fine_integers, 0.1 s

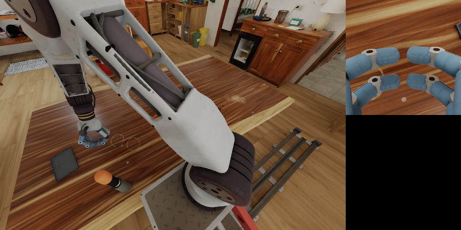R 703 311 835, -31 22 -93, 31 94 12, 7, tips 18 -11 130, 18 12 131, -18 11 131, -18 -12 131. Base. Head -34 50. Camera 279 147 1367, 53 -36 -77, -56 -83 0
70259,31124,83534,-4036,-27567,-2434,725,1813,-1133,13036,1842,1192,13065,-1842,1127,13075,-1842,-1198,13060,0,0,0,-5948,8728

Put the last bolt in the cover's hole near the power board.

70815,36492,83514,-1793,-28497,-2165,729,1812,-1135,13012,1842,1113,13052,-1842,1136,13069,-1842,-1121,13048,0,2,0,-5938,8728
